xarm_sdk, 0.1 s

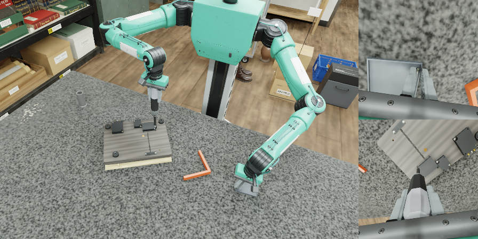R 575 -148 1023, 0 0 -100, 9 -100 0, 32. L 683 323 784, 2 -19 -98, 12 -97 19, 10. Base. Camera 1359 272 1751, -67 -25 -69, -40 91 6
right.set_servo_cartesian([574.8, -148.4, 1023.0, -180.0, -0.3, 5.0])
right.set_gripper_position(250)
left.set_servo_cartesian([683.2, 322.5, 784.3, 168.9, 0.2, 6.8])
left.set_gripper_position(80)
base.move(0.0, 0.0, 0.0)

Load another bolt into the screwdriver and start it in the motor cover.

right.set_servo_cartesian([574.7, -148.4, 1024.3, -180.0, -0.3, 5.0])
right.set_gripper_position(171)
left.set_servo_cartesian([683.5, 321.3, 780.1, 168.9, 0.2, 6.8])
base.move(0.0, 0.1, 0.0)
